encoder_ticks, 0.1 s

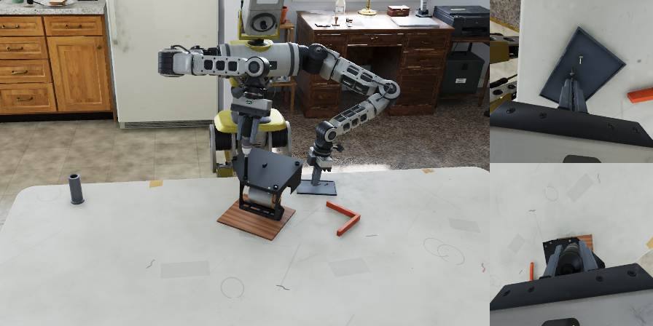R joints 109 24 -94 85 -93 96 -89, 528 -124 339, 28 -18 -94, -53 -85 0, 30. L joints 59 58 -96 124 -121 67 169, 305 185 22, 2 -12 -99, 99 13 0, 2. Torso joints 421. Base. Camera 1886 -377 1037, -85 16 -49, 17 99 3
3286,2326,980,3014,995,3143,1035,30,2719,2705,953,3453,666,2805,3969,2,421,0,0,2048

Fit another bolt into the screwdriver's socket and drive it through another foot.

3276,2327,976,3013,990,3131,1035,0,2765,2717,952,3465,730,2799,3864,0,423,0,0,2048
